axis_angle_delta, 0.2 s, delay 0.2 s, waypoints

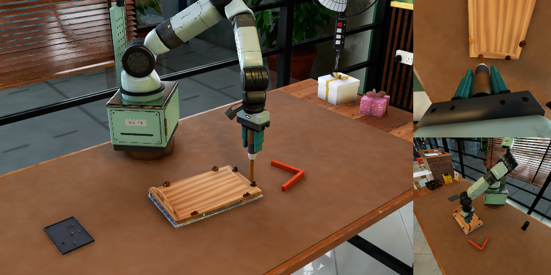R 414 -252 171, 0 0 -100, -79 61 0, 37. Camera 485 -1601 875, -14 88 -45, 99 15 -2

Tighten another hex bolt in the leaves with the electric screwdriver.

position: 0.0 0.1 0.5; rotation: -0.20 -0.13 -0.97 0.5; gripper: 0.0
